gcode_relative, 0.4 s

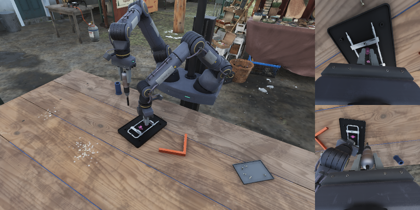R 524 -172 1040, 0 1 -100, -4 -100 0, 34. L 518 -61 792, 0 0 -100, 61 79 0, 12. Base. Camera 1104 316 1474, -69 -36 -63, -48 88 2

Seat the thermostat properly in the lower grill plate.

T1 G91 G1 X0.0 Y0.0 Z0.0 A0.0 B0.0 C0.0 S0.0
T2 G91 G1 X1.8 Y0.1 Z0.0 A0.1 B-0.3 C11.8 S0.3
